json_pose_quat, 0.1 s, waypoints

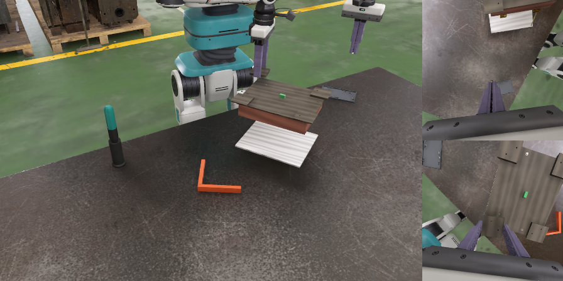R 370 25 231, 0 0 -100, 74 -67 0, 58. L 399 390 263, 0 1 -100, -76 -65 -1, 2. Base. Camera 1434 -548 802, -76 28 -59, 34 94 0
{"right": {"position": [0.370, 0.025, 0.231], "rotation": [0.001, 0.914, 0.407, 0.002], "gripper": 0.058}, "left": {"position": [0.399, 0.390, 0.263], "rotation": [0.005, -0.907, 0.421, 0.004], "gripper": 0.002}, "base": [0.000, 0.000, 0.000]}

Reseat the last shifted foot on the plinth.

{"right": {"position": [0.361, 0.032, 0.219], "rotation": [-0.002, 0.934, 0.358, -0.001], "gripper": 0.048}, "left": {"gripper": 0.000}}
